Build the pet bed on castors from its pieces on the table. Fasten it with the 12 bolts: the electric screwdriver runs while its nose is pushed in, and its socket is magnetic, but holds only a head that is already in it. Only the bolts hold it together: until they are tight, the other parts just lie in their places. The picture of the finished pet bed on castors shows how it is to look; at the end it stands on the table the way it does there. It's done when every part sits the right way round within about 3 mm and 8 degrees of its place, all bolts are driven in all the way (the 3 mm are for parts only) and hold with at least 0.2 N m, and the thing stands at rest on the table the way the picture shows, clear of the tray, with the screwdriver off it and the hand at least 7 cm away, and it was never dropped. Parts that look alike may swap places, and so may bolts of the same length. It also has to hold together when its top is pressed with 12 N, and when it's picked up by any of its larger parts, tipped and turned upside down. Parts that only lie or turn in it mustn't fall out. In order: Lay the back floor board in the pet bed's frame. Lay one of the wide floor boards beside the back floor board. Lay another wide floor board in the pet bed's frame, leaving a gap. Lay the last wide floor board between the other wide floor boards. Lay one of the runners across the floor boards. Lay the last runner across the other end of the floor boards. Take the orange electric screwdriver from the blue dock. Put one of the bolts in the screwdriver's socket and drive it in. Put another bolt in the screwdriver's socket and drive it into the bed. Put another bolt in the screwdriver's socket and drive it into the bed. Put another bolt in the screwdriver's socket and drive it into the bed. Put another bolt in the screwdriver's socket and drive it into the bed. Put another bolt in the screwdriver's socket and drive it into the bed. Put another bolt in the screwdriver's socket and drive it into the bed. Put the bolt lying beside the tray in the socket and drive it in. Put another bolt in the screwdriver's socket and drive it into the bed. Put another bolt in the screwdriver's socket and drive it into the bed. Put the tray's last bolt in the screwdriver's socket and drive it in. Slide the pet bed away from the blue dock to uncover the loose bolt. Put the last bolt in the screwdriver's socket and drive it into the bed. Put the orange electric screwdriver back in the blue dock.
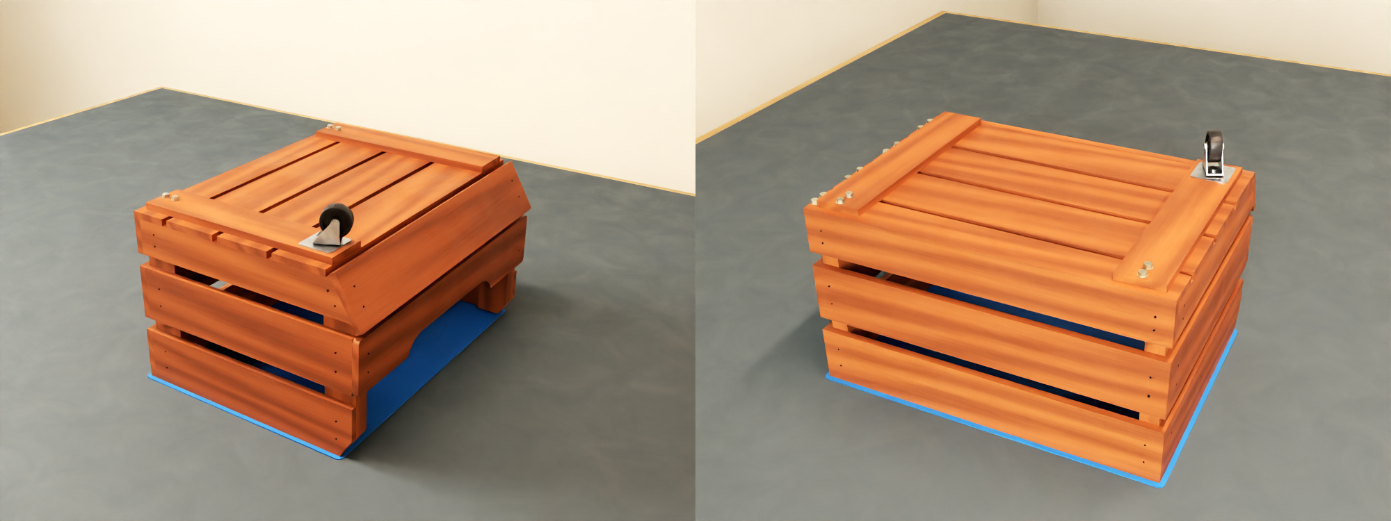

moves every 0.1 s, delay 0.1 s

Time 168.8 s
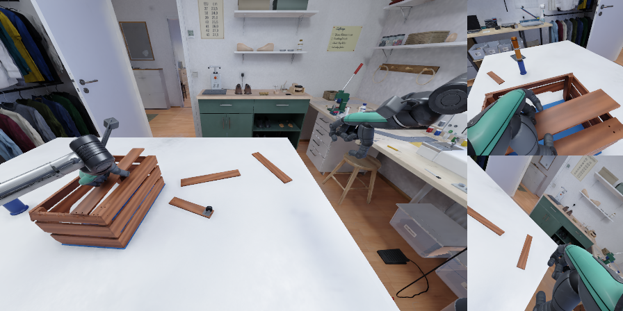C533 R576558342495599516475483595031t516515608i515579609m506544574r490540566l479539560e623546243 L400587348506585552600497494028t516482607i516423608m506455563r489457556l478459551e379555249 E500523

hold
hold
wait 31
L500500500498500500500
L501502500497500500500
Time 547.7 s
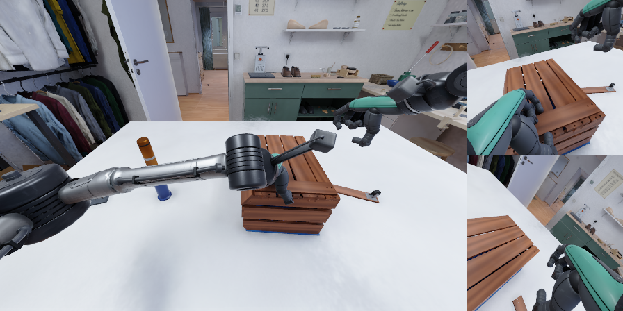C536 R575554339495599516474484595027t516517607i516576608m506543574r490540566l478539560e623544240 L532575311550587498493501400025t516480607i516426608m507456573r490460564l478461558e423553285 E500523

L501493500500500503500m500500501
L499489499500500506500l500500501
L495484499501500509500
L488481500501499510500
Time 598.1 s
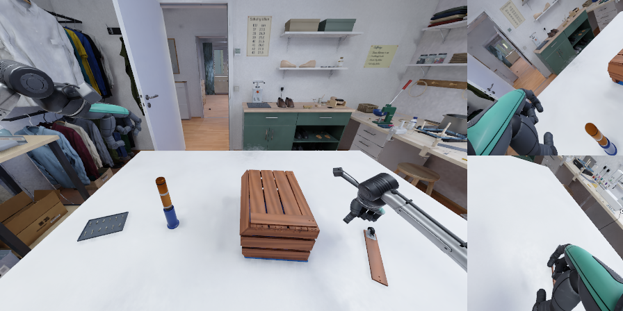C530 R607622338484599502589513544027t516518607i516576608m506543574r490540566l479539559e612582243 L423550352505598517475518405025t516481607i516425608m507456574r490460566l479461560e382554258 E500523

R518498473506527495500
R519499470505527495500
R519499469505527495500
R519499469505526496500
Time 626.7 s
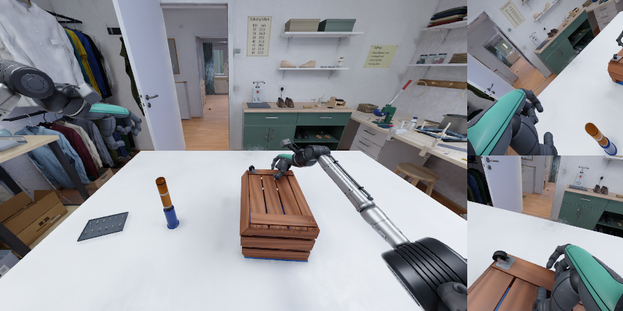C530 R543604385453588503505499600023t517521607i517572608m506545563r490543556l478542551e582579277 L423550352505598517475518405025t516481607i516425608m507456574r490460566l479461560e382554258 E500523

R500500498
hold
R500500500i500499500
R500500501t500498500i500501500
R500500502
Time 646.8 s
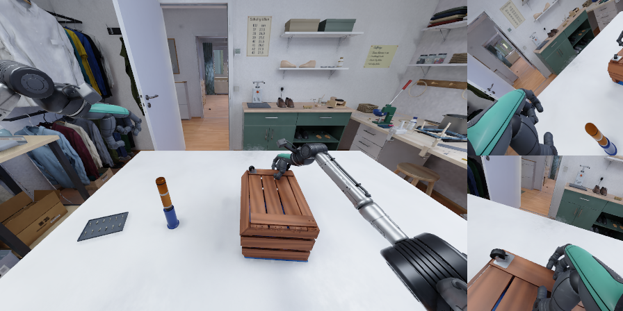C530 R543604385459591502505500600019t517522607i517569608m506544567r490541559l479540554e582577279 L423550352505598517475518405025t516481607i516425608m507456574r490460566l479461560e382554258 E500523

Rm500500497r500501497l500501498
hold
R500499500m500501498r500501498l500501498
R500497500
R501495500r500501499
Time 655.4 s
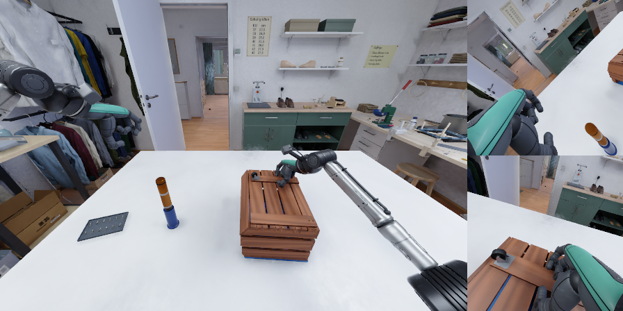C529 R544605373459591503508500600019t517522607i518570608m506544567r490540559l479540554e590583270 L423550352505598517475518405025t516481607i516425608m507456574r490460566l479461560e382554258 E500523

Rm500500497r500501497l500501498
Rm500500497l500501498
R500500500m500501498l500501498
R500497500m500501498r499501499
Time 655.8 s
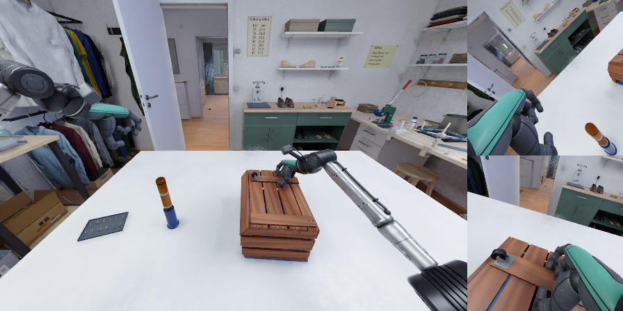C529 R544605373459591503508500600019t517522607i518570608m506544564r490541557l479541552e590583270 L423550352505598517475518405025t516481607i516425608m507456574r490460566l479461560e382554258 E500523

R500492500m500501499
R500485500r499502499e503493503
R500479500
R500479500
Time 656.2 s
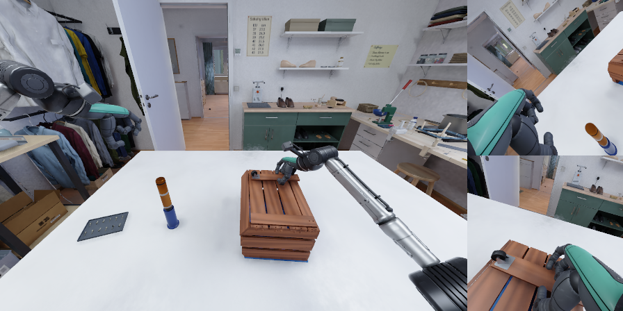C530 R544600373460591503508500600020t517522607i518570608m506545563r490543556l478542551e591581271 L423550352505598517475518405025t516481607i516425608m507456574r490460566l479461560e382554258 E500523

R500483500
R500490500
hold
hold
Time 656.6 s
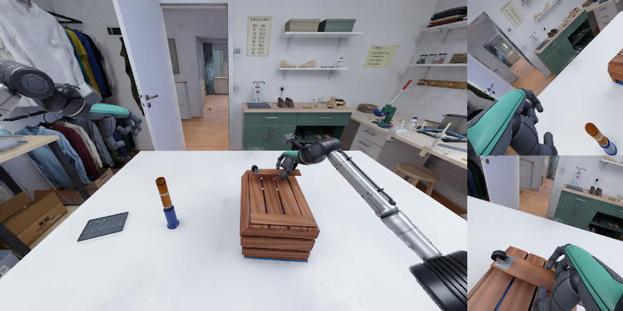C530 R544595374459591503508500600020t517522607i518570608m506545563r490543556l478542551e591579272 L423550352505598517475518405025t516481607i516425608m507456574r490460566l479461560e382554258 E500523

hold
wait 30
Ri500494498
hold
hold
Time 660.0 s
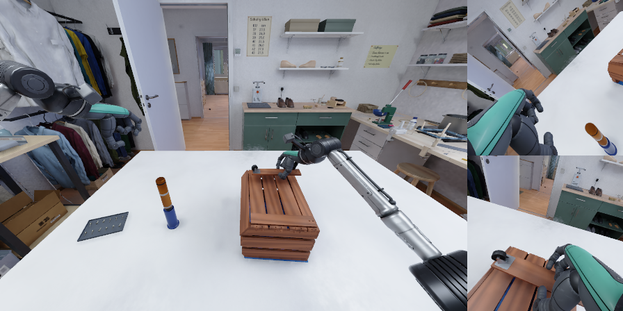C529 R544595374459591503508500600020t517522607i517570608m506545563r490543556l478542551e591579272 L423550352505598517475518405025t516481607i516425608m507456574r490460566l479461560e382554258 E500523

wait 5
Rt500505497
hold
Ri501493498
Rt499504498i501493498
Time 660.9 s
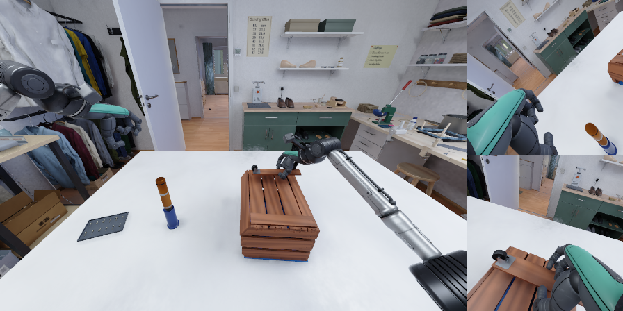C529 R544595374459591503508500600019t517523606i517570608m506545563r490543556l478542551e591579272 L423550352505598517475518405025t516481607i516425608m507456574r490460566l479461560e382554258 E500523

hold
hold
hold
hold
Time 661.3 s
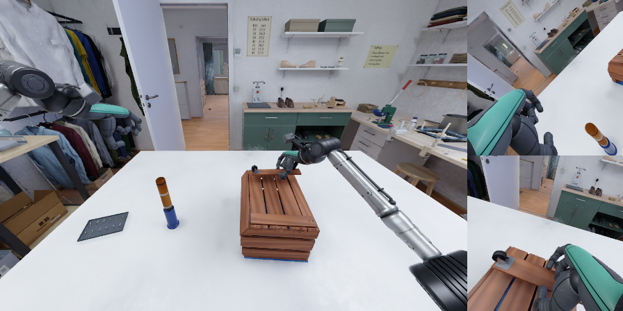C529 R544595374459591503508500600019t517523606i517570609m506545563r490543556l478542551e591579272 L423550352505598517475518405025t516481607i516425608m507456574r490460566l479461560e382554258 E500523

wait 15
Ri501492497
hold
hold
hold
hold
hold
hold
hold
hold
hold
hold
Rt499503499
hold
hold
Rt499504498
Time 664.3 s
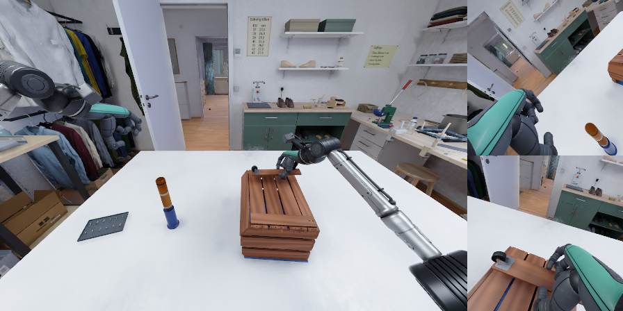C529 R544595374459591503508500600020t516522607i517570609m506545563r490543556l478542551e591579272 L423550352505598517475518405025t516481607i516425608m507456574r490460566l479461560e382554258 E500523

hold
hold
hold
Rt500504498
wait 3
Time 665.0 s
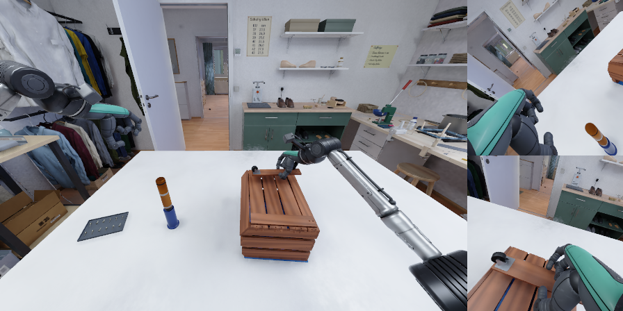C529 R544595374459591503508500600020t516522607i517570609m506545563r490543556l478542551e591579272 L423550352505598517475518405025t516481607i516425608m507456574r490460566l479461560e382554258 E500523

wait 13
R499499502
R499498508500500501500
R498497515500499502500
R498499522500499503500
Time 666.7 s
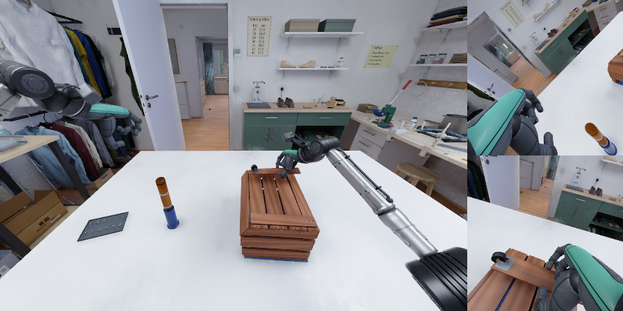C529 R544595377458591502507501600020t516522607i517570609m506545563r490543556l478542551e589578275 L423550352505598517475518405025t516481607i516425608m507456574r490460566l479461560e382554258 E500523

R498502524500499503500
R498509517500499502500
R499514508
R500514502500500501500
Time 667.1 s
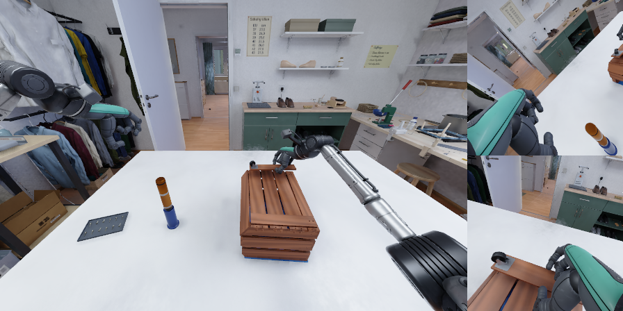C530 R543598384455589501505501600020t516522607i517570609m506545563r490543556l478542551e583576279 L423550352505598517475518405025t516481607i516425608m507456574r490460566l479461560e382554258 E500523

R501509500
hold
hold
hold
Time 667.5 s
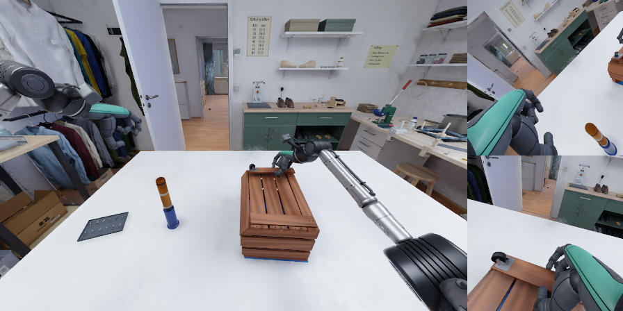C529 R543600384455589501506501600020t516522607i517570609m506545563r490543556l478542551e583577278 L423550352505598517475518405025t516481607i516425608m507456574r490460566l479461560e382554258 E500523

hold
hold
hold
R500500500
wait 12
Ri501493496
hold
hold
hold
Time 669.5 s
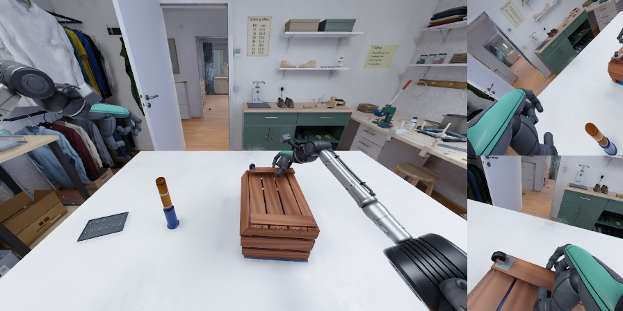C529 R543600384455589501505501600020t516522607i517570608m506545563r490543556l478542551e583577278 L423550352505598517475518405025t516481607i516425608m507456574r490460566l479461560e382554258 E500523

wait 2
Ri501493497
hold
R500501499
R500503499
R501504500500501499500
R501504500
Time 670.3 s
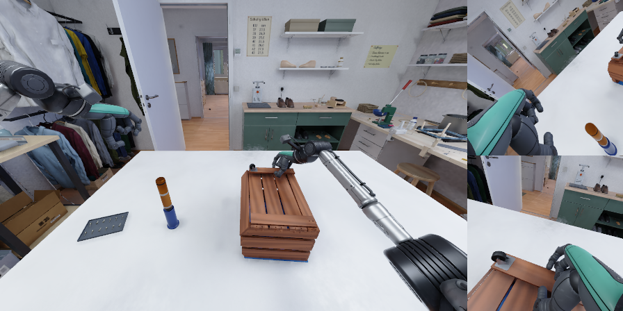C529 R543601384455589501506501600020t516522607i517570608m506545563r490543556l478542551e583577278 L423550352505598517475518405025t516481607i516425608m507456574r490460566l479461560e382554258 E500523

R500504500
R499503499
R500503499
R500503500
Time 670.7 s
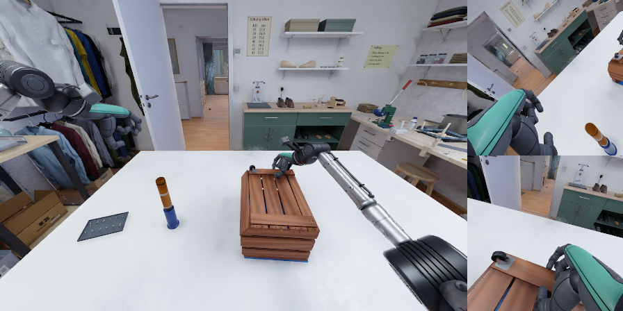C530 R543603384455590502506501600020t516522607i517570608m506545563r490543556l478542551e583578278 L423550352505598517475518405025t516481607i516425608m507456574r490460566l479461560e382554258 E500523

R500502500
R500501500
R500501500
R500502500t500502499i501496499
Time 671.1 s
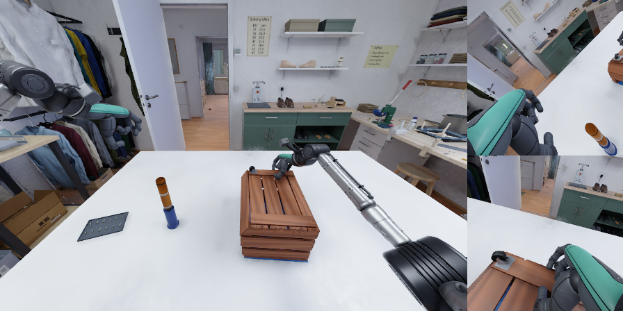C529 R543604384455590502506501600020t516522607i517570608m506545563r490543556l478542551e583578278 L423550352505598517475518405025t516481607i516425608m507456574r490460566l479461560e382554258 E500523

Rt500501500i500499500
R500500499t500499500i500501500
R500500498t500498500i500502500
hold
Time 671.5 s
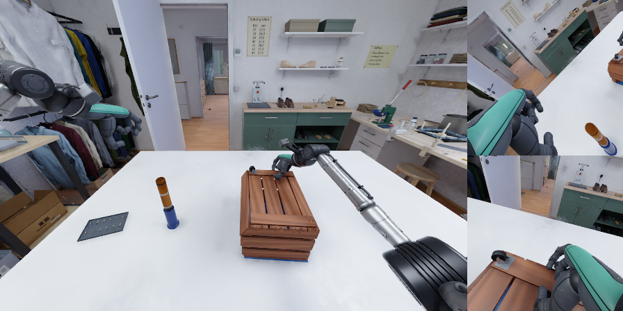C529 R543604384455590502506501600020t516522607i517570608m506545563r489543556l478541551e583579277 L423550352505598517475518405025t516481607i516425608m507456574r490460566l479461560e382554258 E500523

Rt500500499m500499503r500499503l500499502
R500499501t500501500
Rm500499505r500498505l500499504
R500499501m500500506r500499505l500499505
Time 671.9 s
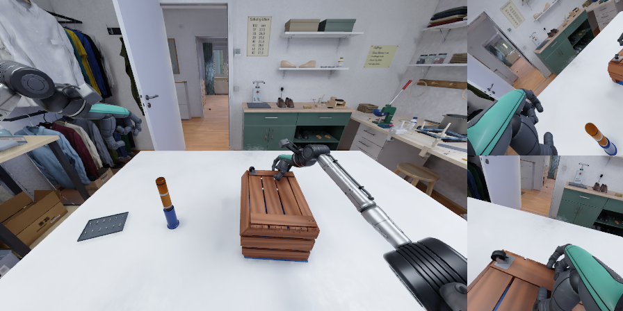C529 R543604384455590502506501600021t516521607i517572608m506544565r489542558l478541553e583578278 L423550352505598517475518405025t516481607i516425608m507456574r490460566l479461560e382554258 E500523

Rm500500506r501499505
Rl501499503
R500500498m500500502r500499502
R500500497
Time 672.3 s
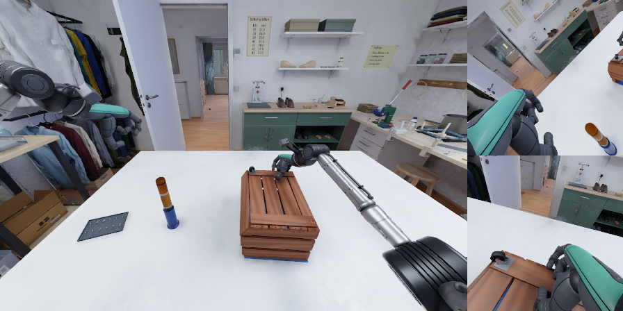C529 R543604384455590502506501600021t516522607i517572608m506544572r490541564l479539558e583578277 L423550352505598517475518405025t516481607i516425608m507456574r490460566l479461560e382554258 E500523

R500500497m500500501l500500501
Rm500500501r500500501
R500500499m500500501
Rm500500501r500500501
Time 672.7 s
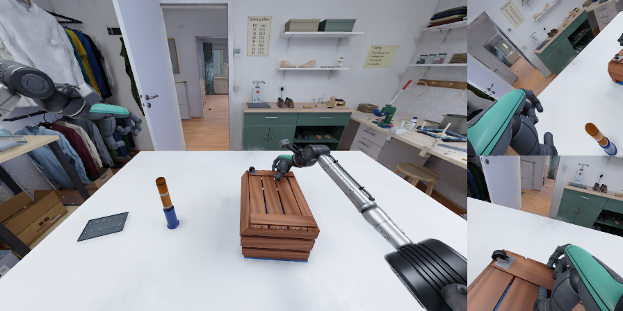C529 R543604383455590502506501600021t516522607i517572608m506544573r490540565l478539559e583579277 L423550352505598517475518405025t516481607i516425608m507456574r490460566l479461560e382554258 E500523

R500500501
Rt500498500i499502500m500500501
hold
Rl500500501
hold
